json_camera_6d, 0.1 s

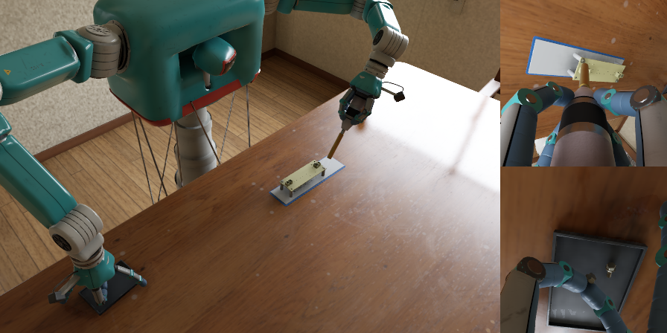R -312 269 890, 0 74 68, -25 -66 71, 0, tips 0 -6 110, 83 0 119, 0 6 111, -81 0 119. L 267 -129 1117, -42 87 27, 34 43 -84, 26, tips 0 21 121, 20 0 122, 0 -19 122, -19 0 122. Base. Camera 816, 1 -74 -67
{"right": {"position": [-0.312, 0.269, 0.890], "rotation": [-0.969, 0.165, -0.185, -0.248, -0.657, 0.712], "gripper": 0.000, "thumb": [0.000, -0.006, 0.110], "index": [0.083, 0.000, 0.119], "middle": [0.000, 0.006, 0.111], "ring": [-0.081, 0.000, 0.119]}, "left": {"position": [0.267, -0.129, 1.117], "rotation": [0.842, 0.254, 0.476, 0.344, 0.426, -0.837], "gripper": 0.026, "thumb": [0.000, 0.021, 0.121], "index": [0.020, 0.000, 0.122], "middle": [0.000, -0.019, 0.122], "ring": [-0.019, 0.000, 0.122]}, "base": [0.000, 0.000, 0.000]}

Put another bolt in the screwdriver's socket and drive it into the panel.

{"right": {"position": [-0.312, 0.266, 0.888], "rotation": [-0.969, 0.166, -0.185, -0.249, -0.657, 0.711], "gripper": 0.000, "thumb": [0.000, -0.004, 0.108], "index": [0.080, 0.000, 0.120], "middle": [0.000, 0.002, 0.107], "ring": [-0.080, 0.000, 0.120]}, "left": {"position": [0.267, -0.130, 1.117], "rotation": [0.842, 0.254, 0.475, 0.344, 0.426, -0.837], "gripper": 0.011, "thumb": [0.000, -0.004, 0.105], "index": [-0.022, 0.006, 0.082], "middle": [0.001, 0.018, 0.090], "ring": [0.022, 0.008, 0.085]}, "base": [0.000, 0.000, 0.000]}
